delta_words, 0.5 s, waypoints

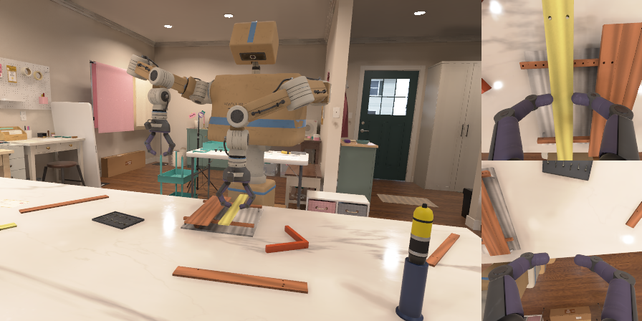R -321 177 1157, 0 100 0, -93 0 36, 35, tips 0 -26 130, 0 26 130. L -6 314 940, 0 100 0, -98 0 20, 26, tips 0 22 130, 0 -20 130. Base. Camera 378, 1 16 99, 100 -4 0

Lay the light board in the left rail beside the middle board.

R right 0 close 1t500500500i500501500 L down 7 away 1 tipaway 0 close 15t500487493i500520489 B500500500
